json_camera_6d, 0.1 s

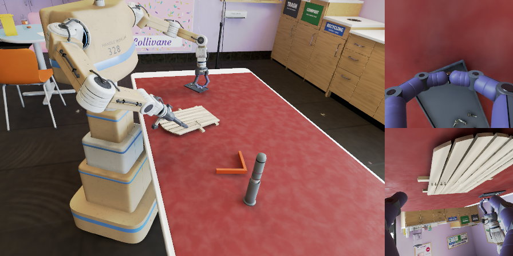R -77 -44 1228, 37 20 91, -72 -56 42, 110, tips 0 -64 146, 0 63 147. L 63 -268 1719, 2 89 45, -89 22 -40, 1, tips 0 9 130, 0 -9 131. Base. Camera 758, 6 -83 -56
{"right": {"position": [-0.077, -0.044, 1.228], "rotation": [-0.590, 0.805, 0.065, -0.715, -0.558, 0.420], "gripper": 0.110, "thumb": [0.000, -0.064, 0.146], "index": [0.000, 0.063, 0.147]}, "left": {"position": [0.063, -0.268, 1.719], "rotation": [0.453, 0.390, -0.802, -0.891, 0.222, -0.395], "gripper": 0.001, "thumb": [0.000, 0.009, 0.130], "index": [0.000, -0.009, 0.131]}, "base": [0.000, 0.000, 0.000]}

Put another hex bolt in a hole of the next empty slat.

{"right": {"position": [-0.077, -0.044, 1.228], "rotation": [-0.590, 0.805, 0.065, -0.715, -0.558, 0.421], "gripper": 0.110, "thumb": [0.000, -0.064, 0.146], "index": [0.000, 0.063, 0.147]}, "left": {"position": [0.060, -0.259, 1.703], "rotation": [0.451, 0.332, -0.828, -0.891, 0.224, -0.395], "gripper": 0.000, "thumb": [0.000, 0.005, 0.128], "index": [0.000, -0.002, 0.126]}, "base": [0.000, 0.000, 0.000]}
